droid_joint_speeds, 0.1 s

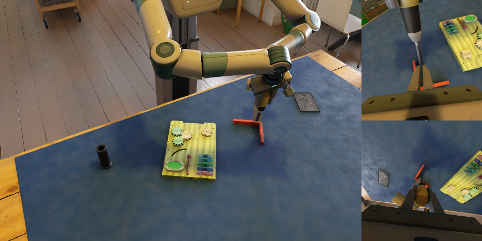R joints 70 17 -75 80 -90 91 73, 596 6 1004, -27 23 -94, -22 -96 -17, 34. L joints 42 37 -79 116 24 -61 -138, 542 54 853, 45 -37 -81, -65 -76 -1, 8. Torso joints 847. Base. Camera 1206 -673 1736, -64 34 -69, 47 88 0

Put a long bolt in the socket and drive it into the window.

[0.02, 0.04, 0.02, 0.02, 0.03, 0.03, -0.02, 1.00, 0.08, 0.24, -0.04, 0.17, 0.21, -0.09, -0.07, 0.93, 0.000, 0.000, 0.000, 0.00]
